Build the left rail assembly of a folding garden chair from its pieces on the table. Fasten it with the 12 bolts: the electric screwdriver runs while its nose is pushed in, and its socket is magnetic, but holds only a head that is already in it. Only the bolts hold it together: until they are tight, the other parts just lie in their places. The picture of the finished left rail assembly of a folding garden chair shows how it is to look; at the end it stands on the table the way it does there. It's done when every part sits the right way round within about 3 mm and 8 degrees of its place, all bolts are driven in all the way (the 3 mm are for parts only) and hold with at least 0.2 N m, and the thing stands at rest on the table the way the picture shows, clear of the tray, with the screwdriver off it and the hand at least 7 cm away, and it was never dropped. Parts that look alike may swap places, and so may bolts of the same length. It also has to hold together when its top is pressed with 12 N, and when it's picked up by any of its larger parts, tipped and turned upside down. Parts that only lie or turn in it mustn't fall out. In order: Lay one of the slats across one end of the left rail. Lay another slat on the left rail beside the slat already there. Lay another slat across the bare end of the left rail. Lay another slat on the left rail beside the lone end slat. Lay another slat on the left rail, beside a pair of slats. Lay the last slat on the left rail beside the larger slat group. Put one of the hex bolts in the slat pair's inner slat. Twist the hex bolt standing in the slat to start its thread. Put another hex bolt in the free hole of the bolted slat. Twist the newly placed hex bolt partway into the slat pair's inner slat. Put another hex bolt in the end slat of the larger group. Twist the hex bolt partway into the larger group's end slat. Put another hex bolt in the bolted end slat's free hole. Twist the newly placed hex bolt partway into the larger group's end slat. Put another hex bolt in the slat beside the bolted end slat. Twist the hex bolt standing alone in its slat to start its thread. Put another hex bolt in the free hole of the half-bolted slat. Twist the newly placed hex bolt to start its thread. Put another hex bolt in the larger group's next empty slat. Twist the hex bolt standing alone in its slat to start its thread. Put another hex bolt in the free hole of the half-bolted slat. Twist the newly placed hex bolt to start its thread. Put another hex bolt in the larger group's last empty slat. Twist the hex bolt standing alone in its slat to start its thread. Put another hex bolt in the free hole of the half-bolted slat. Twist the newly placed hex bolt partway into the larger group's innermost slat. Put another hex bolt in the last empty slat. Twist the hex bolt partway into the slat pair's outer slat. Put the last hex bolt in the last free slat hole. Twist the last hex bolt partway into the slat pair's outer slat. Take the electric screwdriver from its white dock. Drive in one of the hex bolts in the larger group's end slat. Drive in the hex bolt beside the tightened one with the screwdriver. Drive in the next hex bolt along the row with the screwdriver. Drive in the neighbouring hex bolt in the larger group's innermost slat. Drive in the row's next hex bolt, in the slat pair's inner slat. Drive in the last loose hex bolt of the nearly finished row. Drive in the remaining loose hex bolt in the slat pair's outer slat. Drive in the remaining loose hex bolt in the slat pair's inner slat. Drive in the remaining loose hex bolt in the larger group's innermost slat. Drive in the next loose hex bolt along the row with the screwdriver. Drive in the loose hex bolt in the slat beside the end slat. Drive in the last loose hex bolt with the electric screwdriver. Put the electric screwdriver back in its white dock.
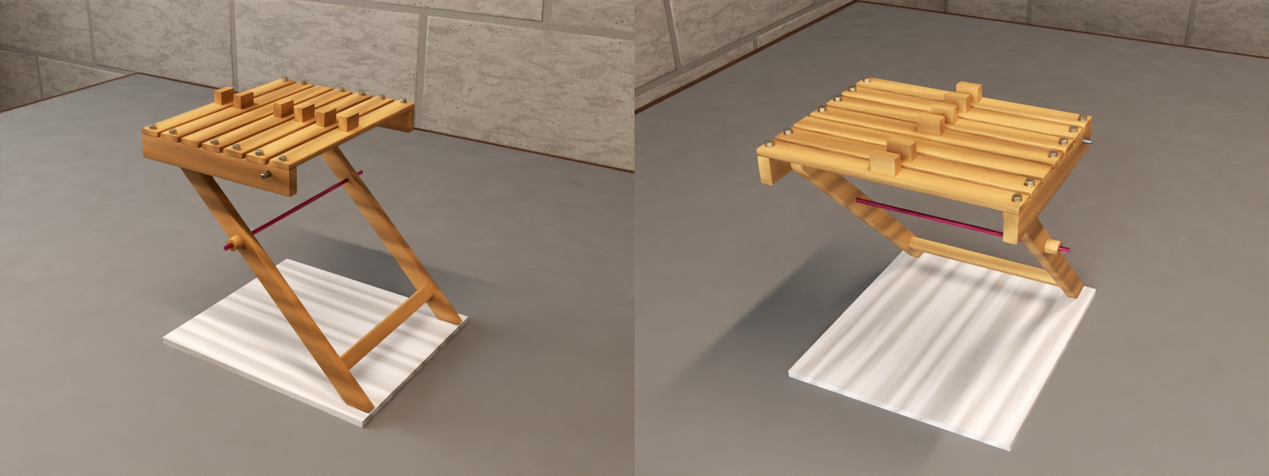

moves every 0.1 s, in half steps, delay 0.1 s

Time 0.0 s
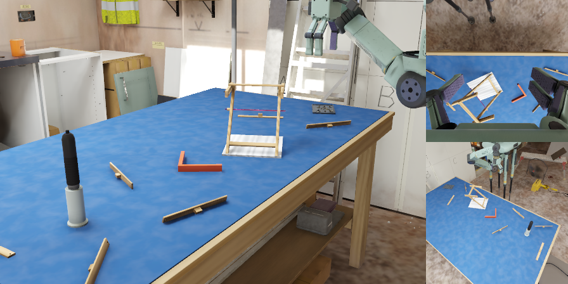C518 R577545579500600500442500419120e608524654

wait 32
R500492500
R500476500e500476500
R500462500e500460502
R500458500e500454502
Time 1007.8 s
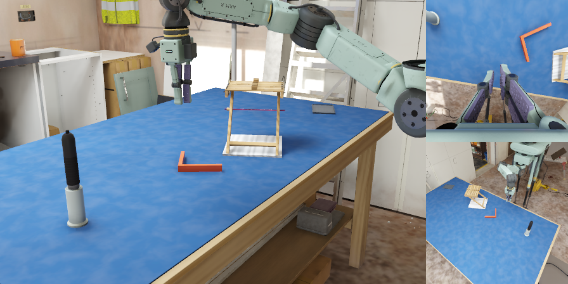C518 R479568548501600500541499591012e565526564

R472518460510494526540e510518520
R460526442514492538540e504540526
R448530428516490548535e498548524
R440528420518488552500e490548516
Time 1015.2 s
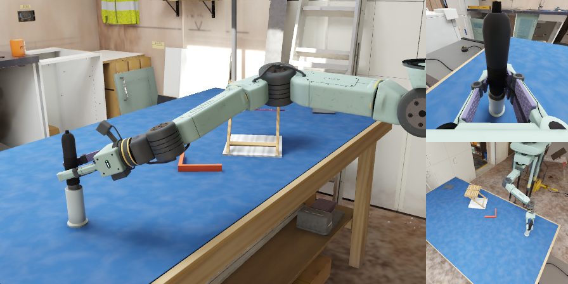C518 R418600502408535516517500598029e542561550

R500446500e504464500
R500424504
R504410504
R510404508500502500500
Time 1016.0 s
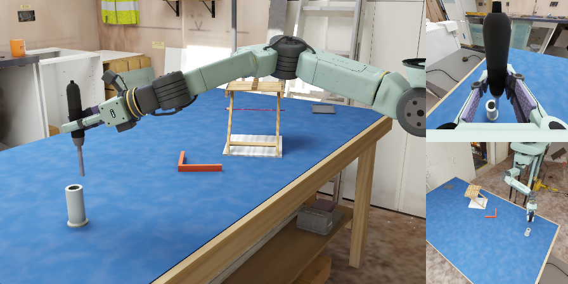C518 R426571509409535520522500598029e549542557

R574476572502516500500
R578480570500518500500
R580478572500518500500e560470546
R576480572500516500500
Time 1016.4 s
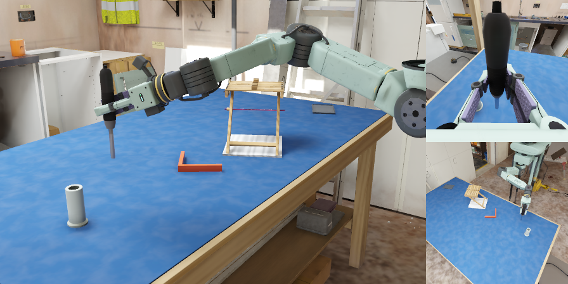C518 R440567522411535530532500595029e558538565

R574480574500516500500e560496546
R572482576500518500500e556514548
R570484576500518500500
R574484574500518500500
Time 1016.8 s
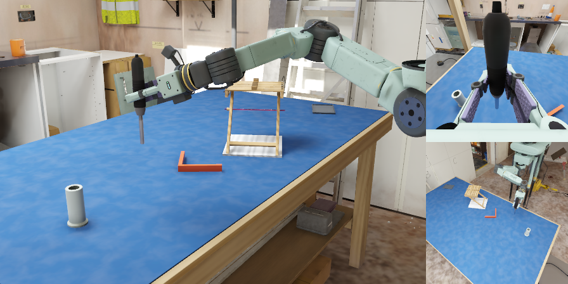C518 R456563537415534540542500591029e571536574

R578480572500516500500
R580476572500516500500
R578476574500518500500e570512534
R578476576500518500500
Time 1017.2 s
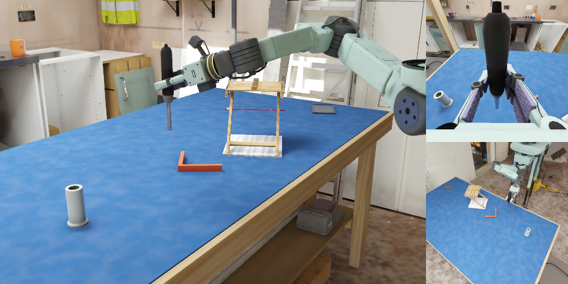C518 R474558553421535550553500585029e590535583

R578478578500518500500
R578480576500518500500
R582480576500518500500
R582478574500516500500
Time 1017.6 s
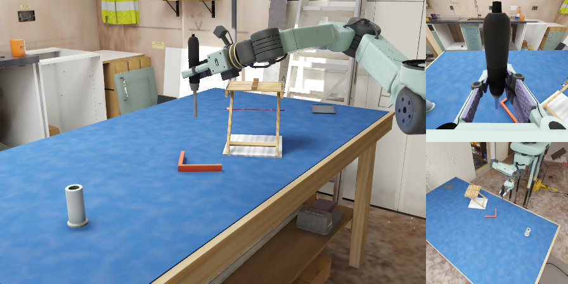C518 R491554569427535559563500577029e607536588

R580478574500516500500
R580478576500518500500
R578478578500518500500e586500498
R578478578500516500500
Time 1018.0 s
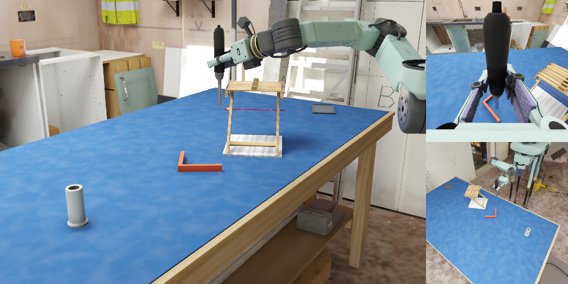C518 R506550582434535566571500571029e621537589

R576478576500516500500
R576478578502518500500
R578476580502518500500e576506484
R578476578500516500500
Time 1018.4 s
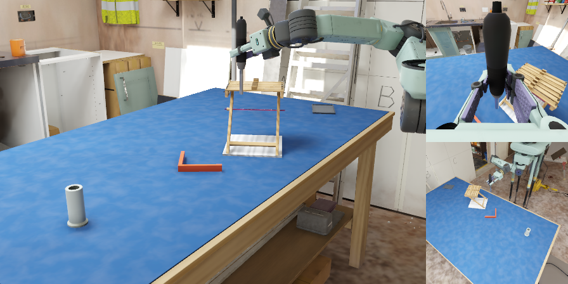C518 R524545600443534575580500561029e642539586

R576478574500516500500
R574480572500516500500
R574482572500516500500e558508478
R578480574500518500500
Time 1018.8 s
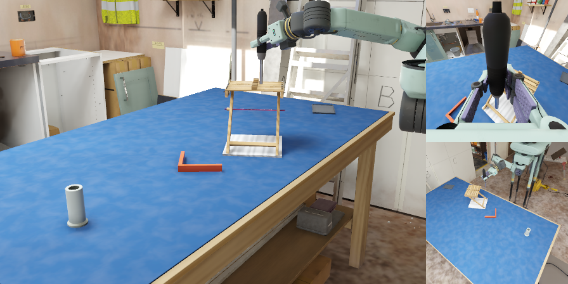C518 R538541614451535580585500553029e653541583

R572480566500516502500
R562482554500514500500
R548486540502510500500
R534488528502508500500
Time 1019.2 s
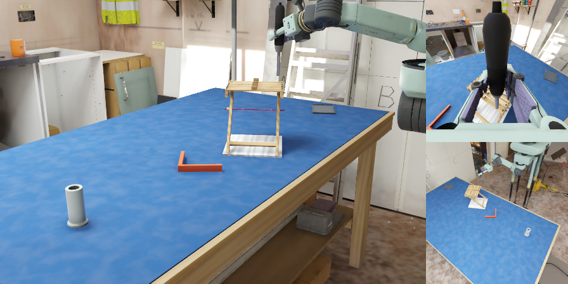C518 R553538627459535584590500543029e663543579

R518494514
hold
R500498500
hold
hold
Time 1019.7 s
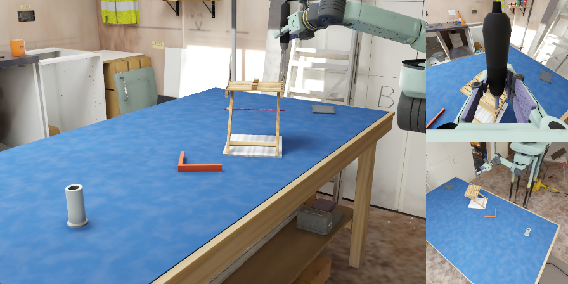C518 R556537630461534586591500541029e665544578

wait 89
R500500500
R498506500
R498512500
R498516500
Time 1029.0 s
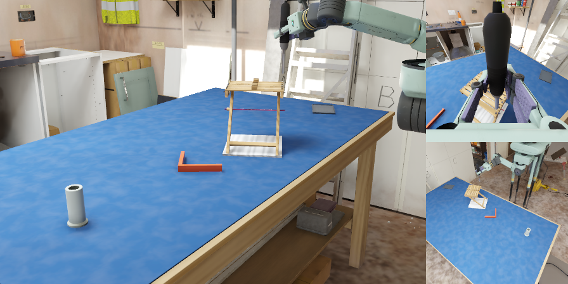C518 R556537630461534586591500541028e665545578

R498520500e504504498
R496522500498498500500
R496520502
R498516502
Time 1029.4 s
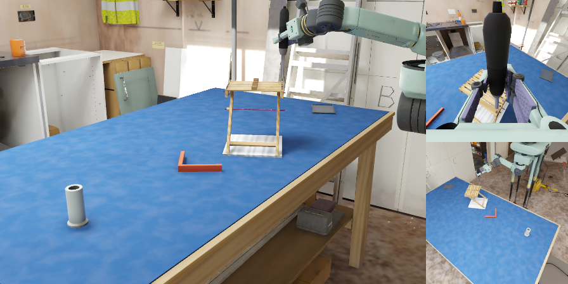C518 R555541630461535585591500542028e666546578

R498510500500500498500
hold
hold
hold
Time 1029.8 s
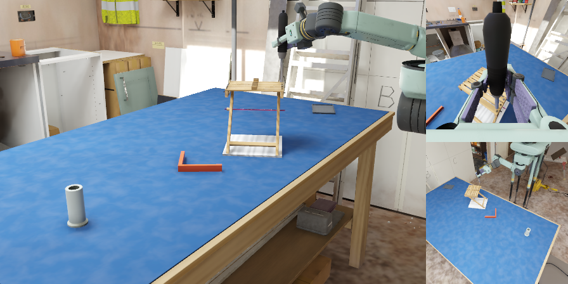C518 R555544630461535585591500542028e666547578

hold
hold
hold
hold
R500500500
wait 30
R502504498
R504508498
R504512498
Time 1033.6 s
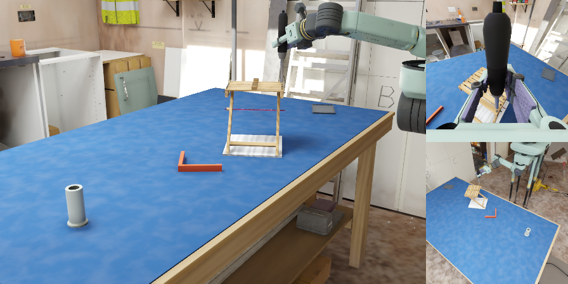C518 R555544630461535585591500542028e666547578

R502514498
R502512498
R502510500
R502508500
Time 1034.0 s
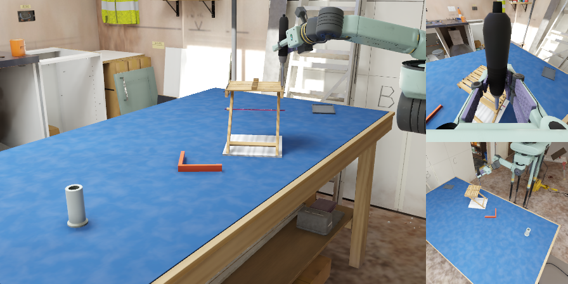C518 R555547630461535585591500542028e667549578

R500508500
R500508500
R500510498
R500512500
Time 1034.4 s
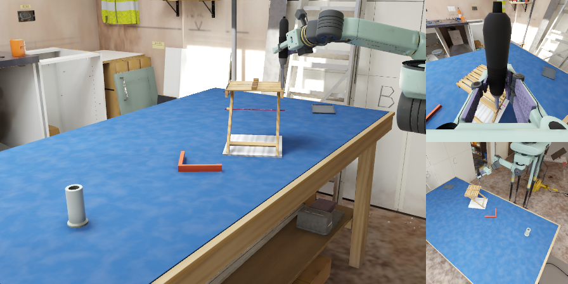C518 R555549630461535585591500542028e667550578

hold
hold
R498508500
hold
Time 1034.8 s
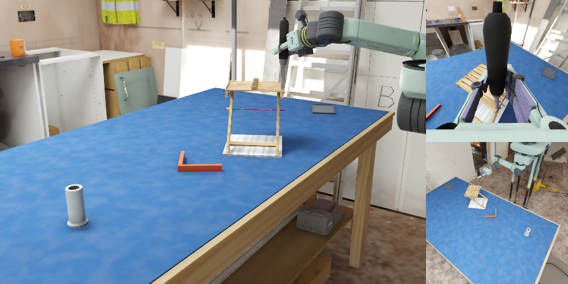C518 R556549630461535585591499542028e667550578

hold
R500510502
hold
hold
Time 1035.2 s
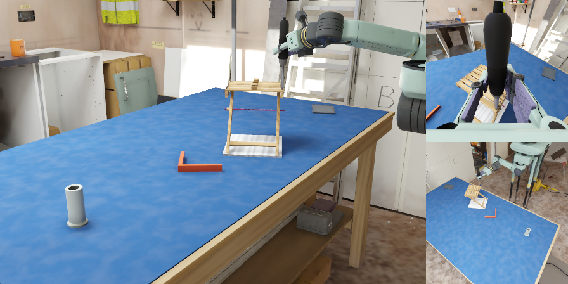C518 R556549630461534585591499542028e667550578

hold
R498510502
hold
hold
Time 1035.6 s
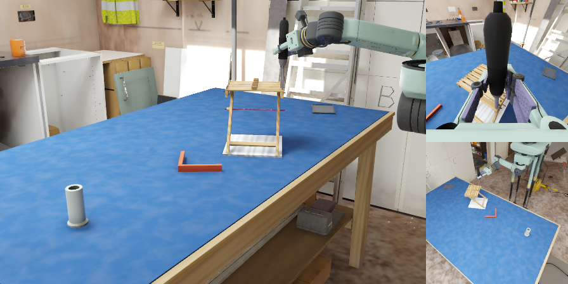C518 R555549630461534585591499542028e667551578

hold
hold
hold
hold
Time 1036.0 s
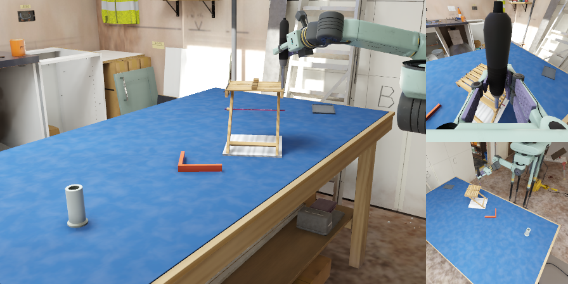C518 R555549629461535585591500542028e667551578

hold
hold
R498510500
hold
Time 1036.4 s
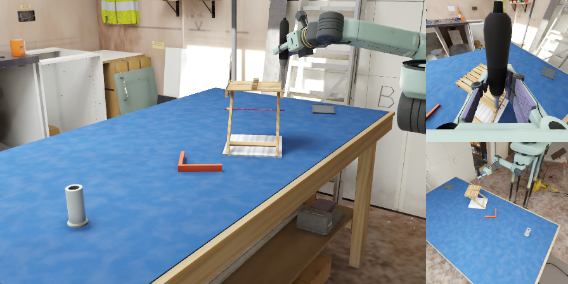C518 R556549629461535585591499542028e667550578

hold
hold
hold
hold
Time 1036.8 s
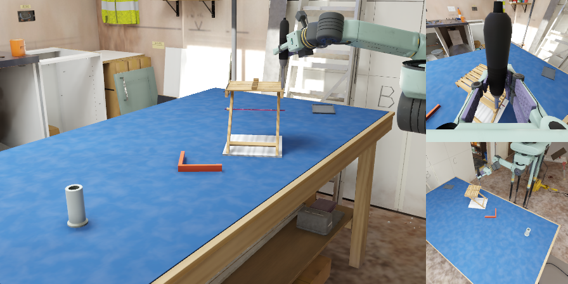C518 R556549630461535585591499542028e667550578

R498512502
hold
R500510500
hold
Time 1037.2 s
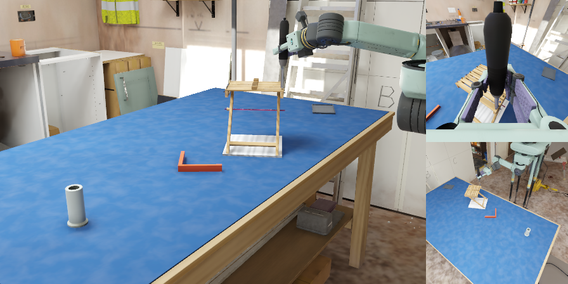C518 R556550630461534586591499542028e667551578

hold
hold
hold
hold
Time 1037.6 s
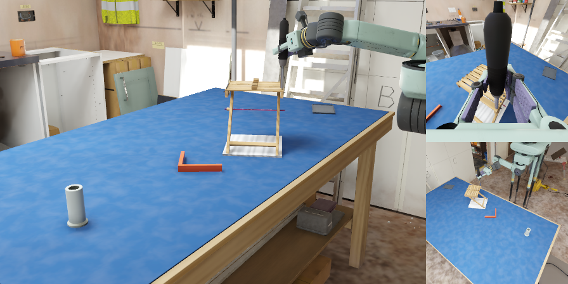C518 R555549630461534585591500542028e667551578

hold
hold
hold
R500512502
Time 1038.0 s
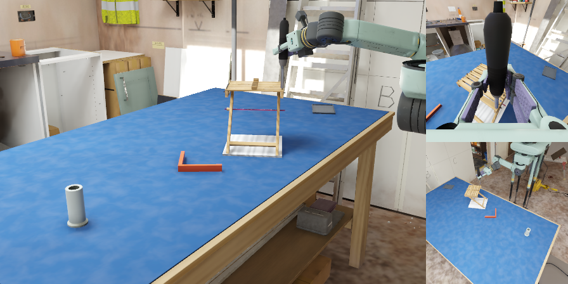C518 R555549629461534585591500542028e667551578

hold
hold
hold
hold
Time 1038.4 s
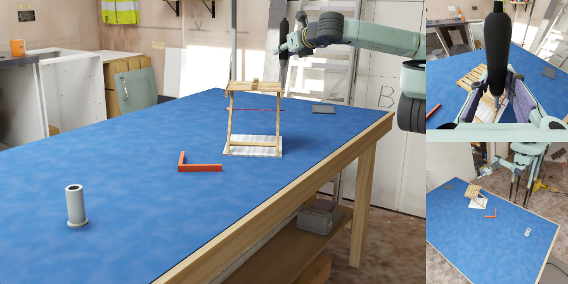C518 R555550629461535585591500542028e667551578

hold
Re402718557
hold
hold
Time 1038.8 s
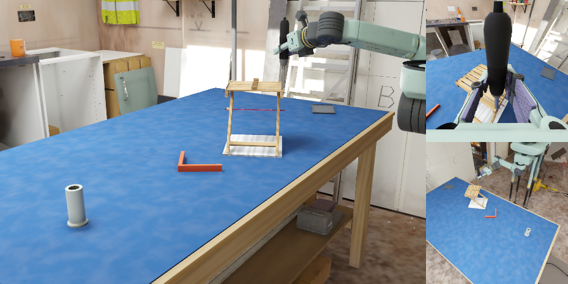C518 R555549629460534585590498543028e664559581

R502510506
R500508502
R498506502
R496500500498500500500
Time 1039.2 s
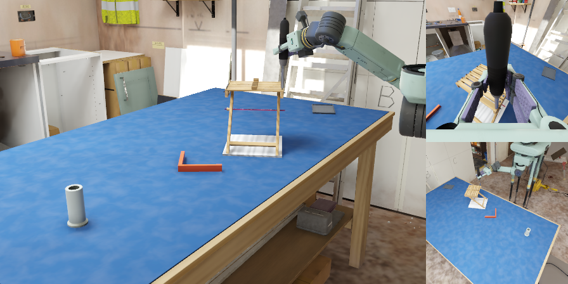C518 R556550630461535585591499542028e655577586

R496498500
R498496500
R500496500
R500494500
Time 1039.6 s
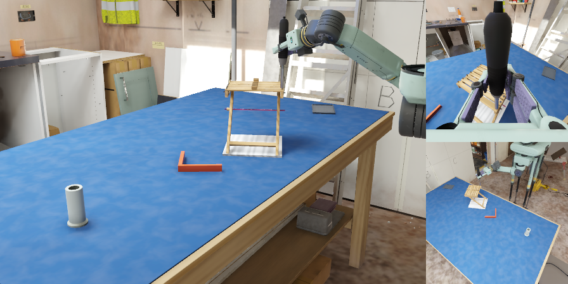C518 R555549630461535585591500542028e654576586

hold
hold
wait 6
R500496500
R500494500
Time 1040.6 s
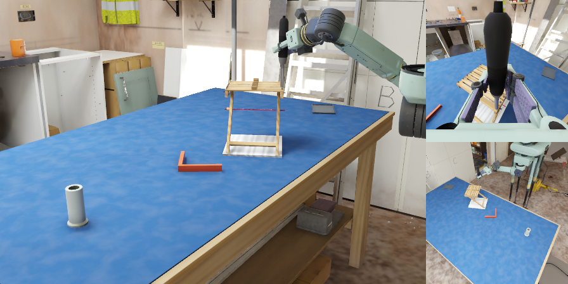C518 R555548630461535585591500542028e654576586

R500492502
R500490502
R500490502
R500490502
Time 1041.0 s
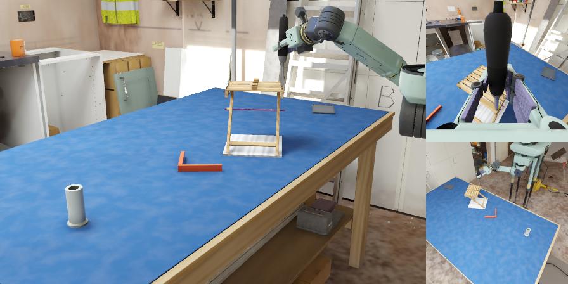C518 R555547630461535585591500542028e654575586

R500490504
R500490502
hold
hold
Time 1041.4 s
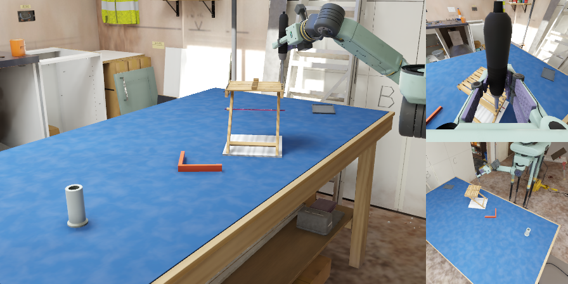C518 R555545631461535585591500542028e653574587

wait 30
R502498500
hold
hold
hold
hold
R500500500
R500502498
hold
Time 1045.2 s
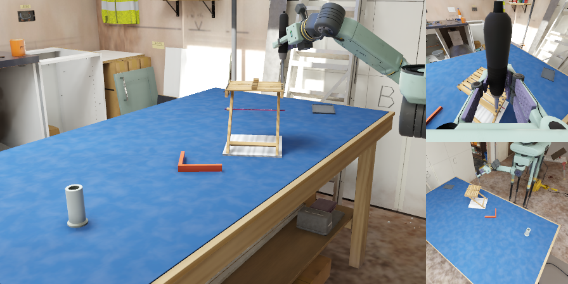C518 R555545631461535585591500542028e654574587

R502504498
R502504498500502500500
R502504496
R500504496
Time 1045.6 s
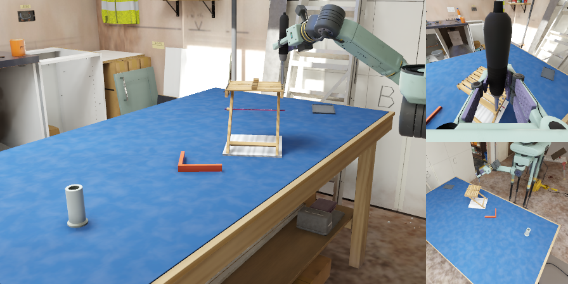C518 R555546630462535585591500541028e654574586

R500506498
R500506498
R502506498
R502504498
